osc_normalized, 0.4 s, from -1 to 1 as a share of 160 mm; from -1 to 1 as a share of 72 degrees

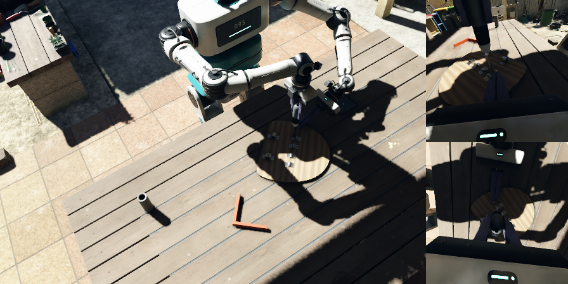R 455 52 180, 0 0 -100, 100 0 0, 31. L 437 94 48, -1 -89 -45, -100 1 1, 2. Base. Camera 1113 -584 1287, -54 21 -81, 51 85 -12

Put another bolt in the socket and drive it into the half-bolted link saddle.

[0.000, 0.000, 0.000, 0.000, 0.000, 0.000, 0.66, -0.003, -0.038, -0.105, 0.000, 0.000, 0.000, 1.00, 0.000, 0.000, 0.000]
